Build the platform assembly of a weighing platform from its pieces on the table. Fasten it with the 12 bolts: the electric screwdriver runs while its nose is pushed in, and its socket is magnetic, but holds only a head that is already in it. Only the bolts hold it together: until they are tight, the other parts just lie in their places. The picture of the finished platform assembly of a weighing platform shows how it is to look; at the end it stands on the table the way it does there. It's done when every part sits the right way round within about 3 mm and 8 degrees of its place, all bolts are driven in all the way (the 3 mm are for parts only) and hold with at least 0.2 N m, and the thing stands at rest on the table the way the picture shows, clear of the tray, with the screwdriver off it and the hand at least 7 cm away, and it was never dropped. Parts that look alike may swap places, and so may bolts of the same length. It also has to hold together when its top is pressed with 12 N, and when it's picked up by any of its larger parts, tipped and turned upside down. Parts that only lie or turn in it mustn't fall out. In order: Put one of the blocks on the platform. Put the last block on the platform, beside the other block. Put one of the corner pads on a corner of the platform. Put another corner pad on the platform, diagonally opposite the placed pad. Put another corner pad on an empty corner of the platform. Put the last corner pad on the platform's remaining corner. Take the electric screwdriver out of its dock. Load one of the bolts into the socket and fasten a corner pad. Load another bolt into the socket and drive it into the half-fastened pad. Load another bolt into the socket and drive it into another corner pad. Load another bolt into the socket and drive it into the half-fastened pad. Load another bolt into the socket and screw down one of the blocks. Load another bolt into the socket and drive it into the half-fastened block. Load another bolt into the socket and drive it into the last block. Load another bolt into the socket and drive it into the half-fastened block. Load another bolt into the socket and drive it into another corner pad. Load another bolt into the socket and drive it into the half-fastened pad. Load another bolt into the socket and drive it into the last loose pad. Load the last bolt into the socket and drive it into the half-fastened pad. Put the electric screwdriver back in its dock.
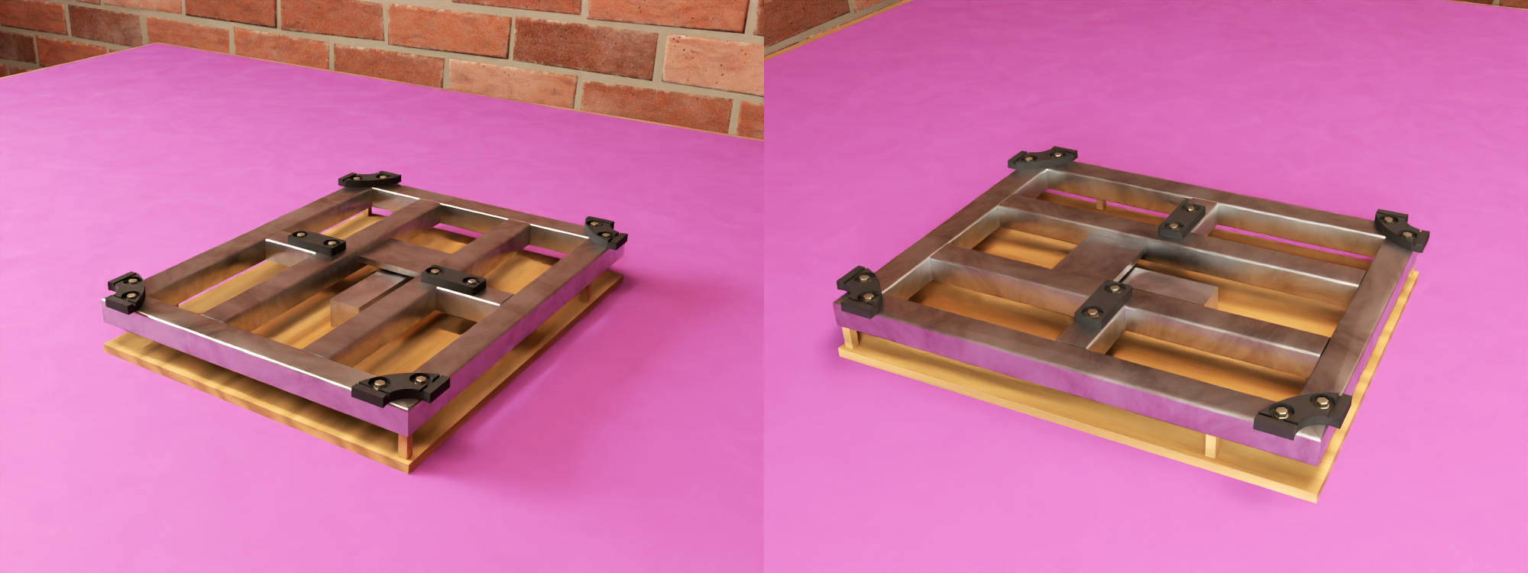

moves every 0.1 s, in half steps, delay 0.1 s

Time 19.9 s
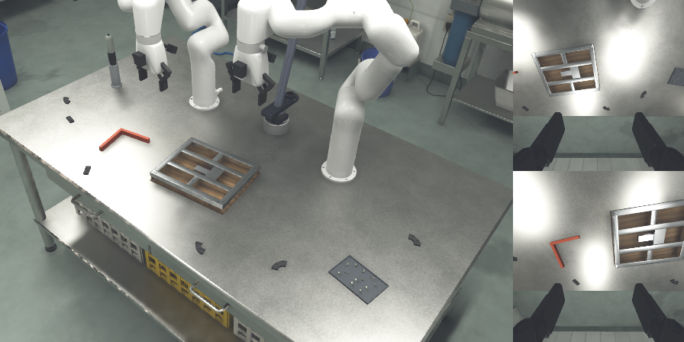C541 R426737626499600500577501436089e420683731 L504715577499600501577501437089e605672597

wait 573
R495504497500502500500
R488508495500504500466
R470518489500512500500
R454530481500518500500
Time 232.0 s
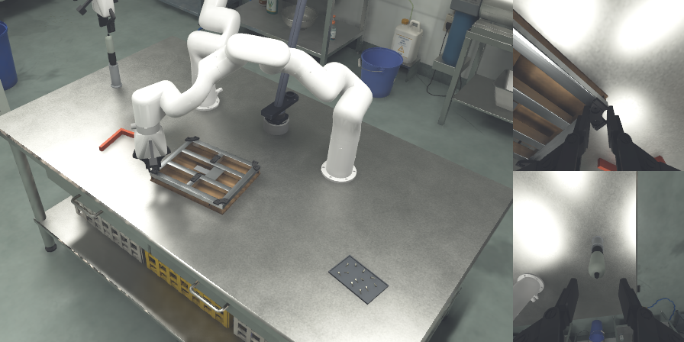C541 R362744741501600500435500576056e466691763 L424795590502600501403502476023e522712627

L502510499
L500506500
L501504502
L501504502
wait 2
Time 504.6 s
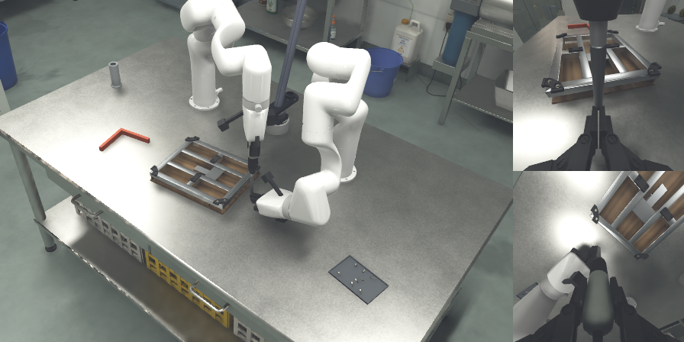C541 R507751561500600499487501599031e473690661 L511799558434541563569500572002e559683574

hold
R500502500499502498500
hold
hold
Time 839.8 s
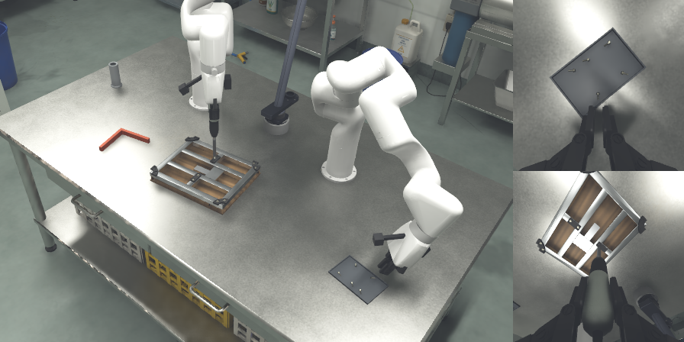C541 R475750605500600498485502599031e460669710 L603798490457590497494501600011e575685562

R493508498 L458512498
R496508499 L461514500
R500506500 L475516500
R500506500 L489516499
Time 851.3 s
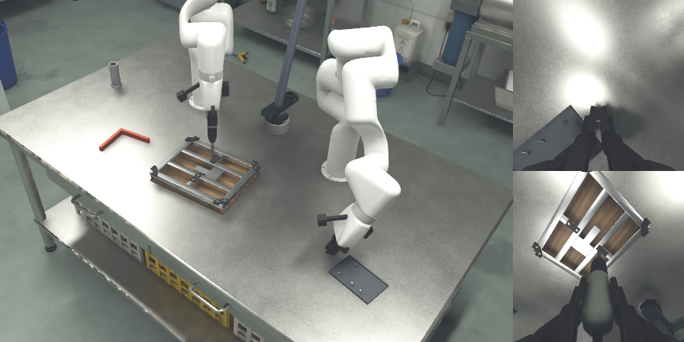C541 R474755604500600499485501599031e460669707 L565800508457590497495501600006e575674584

L481522515
L493518506
L500512500
L499506498
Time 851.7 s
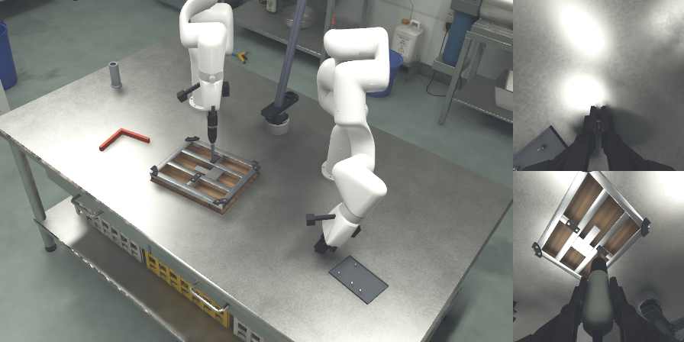C541 R474755604500600499485501599031e460669707 L560805513457590497495501600006e571674584

L501504498
L500502500500500500506
hold
R501516502
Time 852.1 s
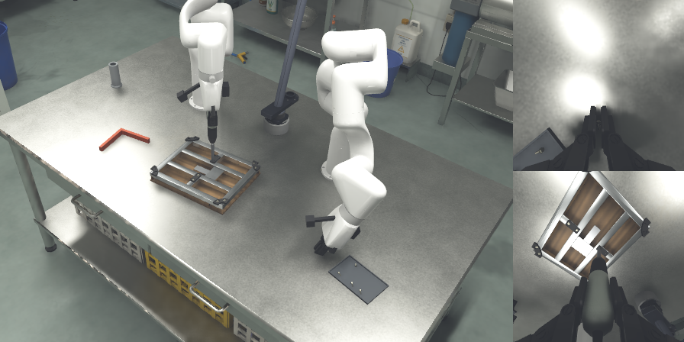C541 R474756604500600499485501599031e460669707 L560806512457590497495501600007e570675583

hold
hold
R499514502
hold
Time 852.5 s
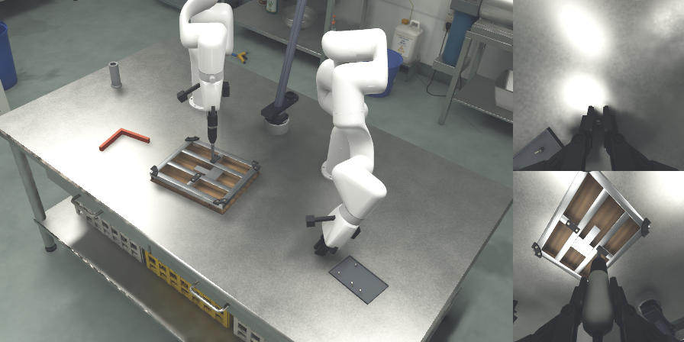C541 R474756604500600499485501599031e460669707 L560806512457590497495501600012e570675583

R498514501
hold
hold
hold
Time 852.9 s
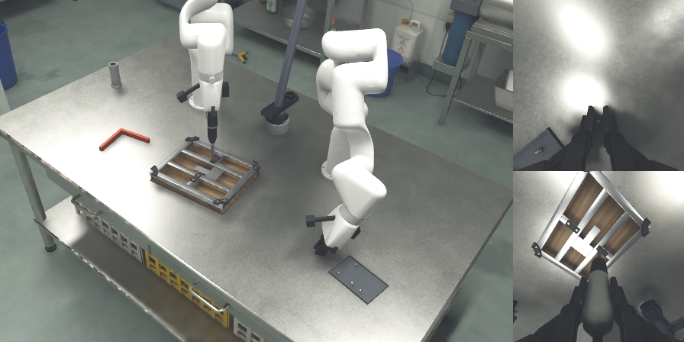C541 R474756604500600499485501599031e460669707 L560806512457590497495501600012e570675583

hold
hold
hold
hold
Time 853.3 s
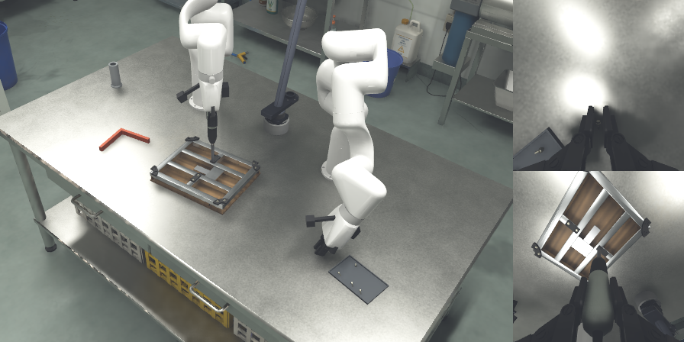C541 R474756604501600499485501599031e460669707 L560806512457590497495501600012e570675583

R499512502
hold
hold
R501512502
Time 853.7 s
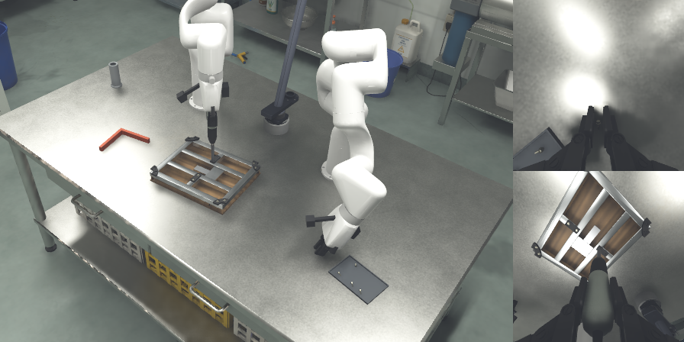C541 R473756604501600499485501599031e460669707 L560806512457590497495501600012e570675583

hold
hold
hold
hold
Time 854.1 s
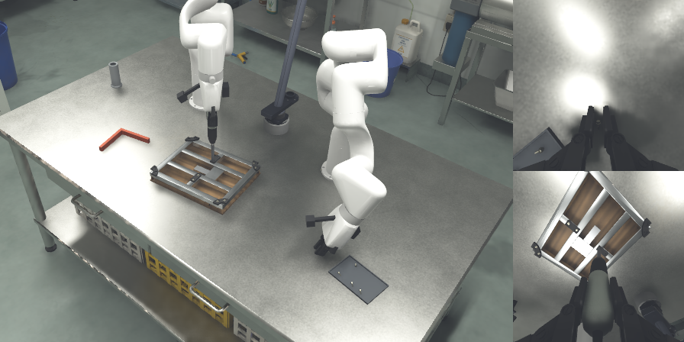C541 R474756604500600499484501599031e460669708 L560806512457590497495501600012e570675583

hold
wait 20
R501510502 L500498500
R501504502 L501492502499500498500
R501496502 L504484501500500494500
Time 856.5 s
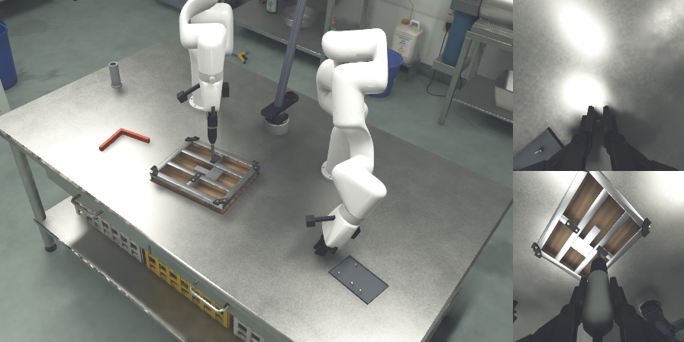C541 R474756604500600499485501599031e460669708 L560806513457590497495501600012e570675583

R499486502 L513480501502500483497
R499474502 L523478502502500468500
R500458500 L532480504503500456500
R501452498 L537482501502500446500
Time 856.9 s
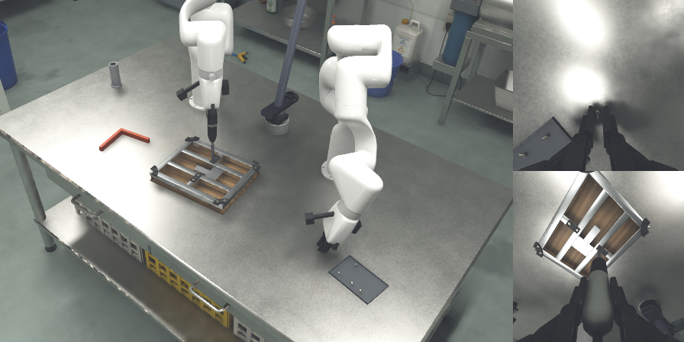C541 R473753605501600498485502599031e460669709 L563802513469595498495500600009e575672588

R502462499 L537490501502500444500
R501474498 L535496499501500448500
R500486500 L531498498502500458500
R500494500 L518498499501500473500
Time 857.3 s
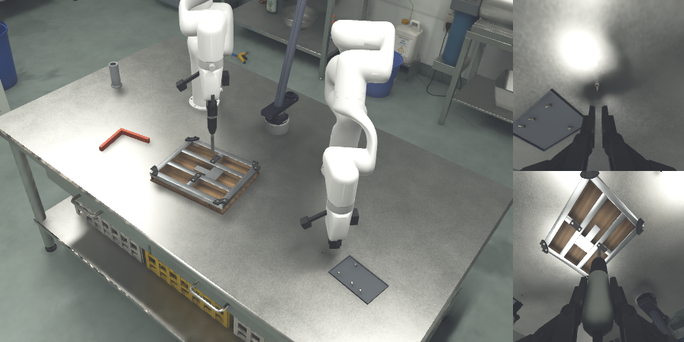C541 R474746605500600498485502599031e460669710 L571799513508600500495501600009e576671592

L510498499500502485500
hold
hold
hold
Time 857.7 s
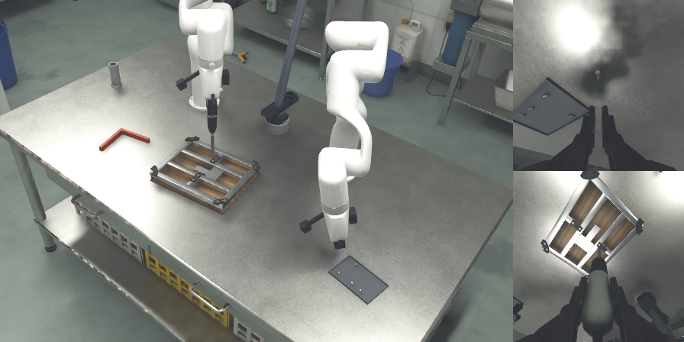C541 R474745605500600498485502599031e460669710 L573799513520598500496501600009e573672591

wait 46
L498502501
L492506500500498500500
L482510501
L471514499500496500500
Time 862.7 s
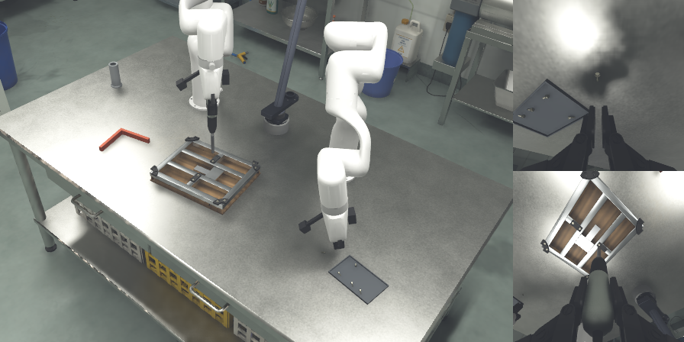C541 R474745605500600498485502599031e460669710 L572800513520598500495501600009e571672591

L467518498
L475520498500498500500
L487518499
L496514501
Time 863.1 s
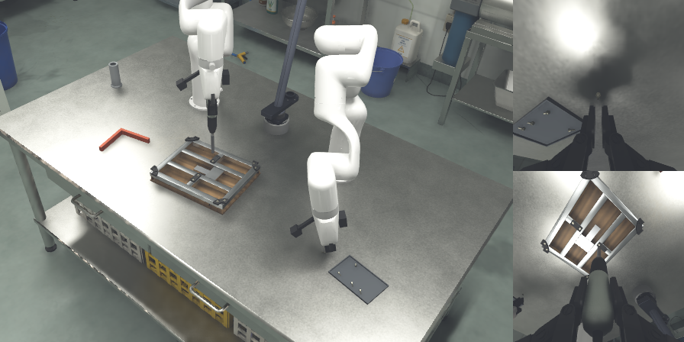C541 R474745605500600498485502599031e460669710 L566803513521598501493501600009e564675589

L500512500
L500510500
L500508500
L500506500
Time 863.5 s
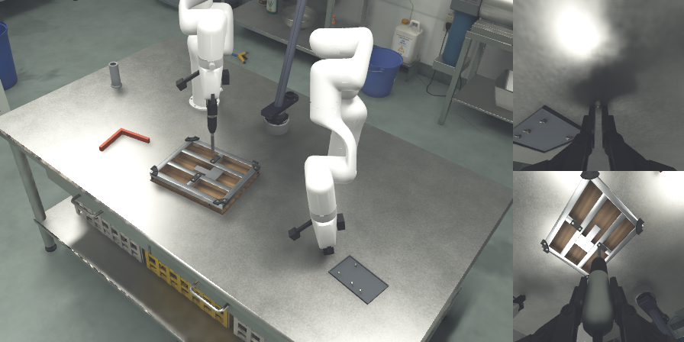C541 R474745605500600498485502599031e460669710 L566806513520598501493501600009e562676588

hold
L501504502500500500500
hold
hold
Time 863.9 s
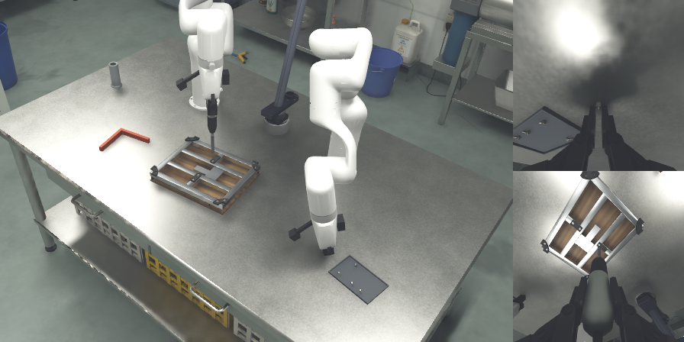C541 R474745605500600498485502599031e460669710 L566806513520598500493501600009e561676587

hold
hold
L501506502
hold
L501508502
hold
L501508502500500500495
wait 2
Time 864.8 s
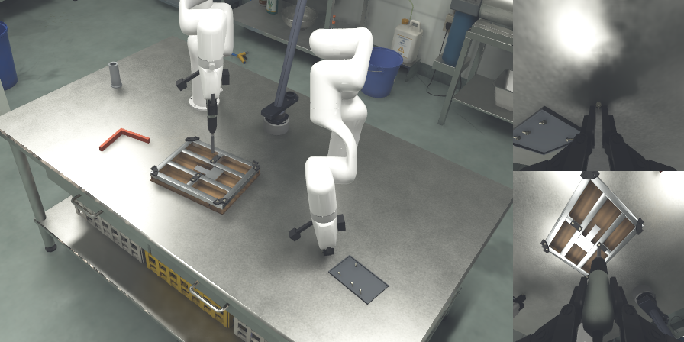C541 R474745605500600498485502599031e460669710 L566806513520598501493501600009e562676587

hold
hold
hold
hold
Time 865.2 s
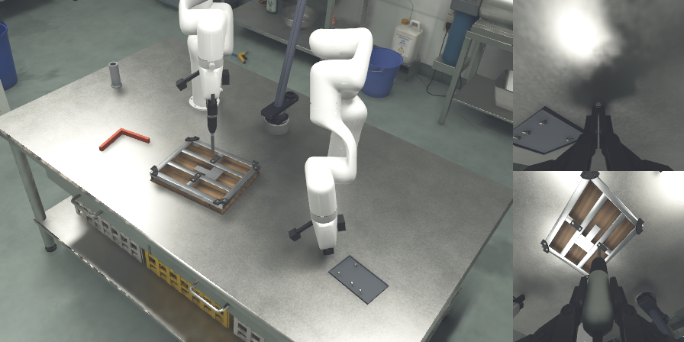C541 R474745605500600498485502599031e460669710 L566807513520598500493501600002e562676587

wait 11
L501506502
L501502502
L499494504e498498509
L497480505502502501500
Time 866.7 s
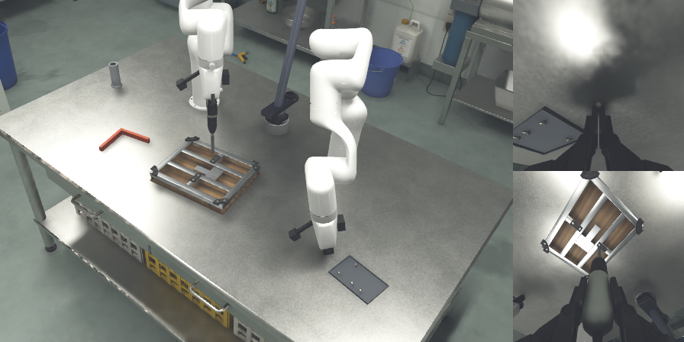C541 R474745605500600498485502599031e460669710 L566806513520598501493501600002e561676587

L488470509506506507500
L471468522514510515500
L450470538523518525500
L436470550528524534500
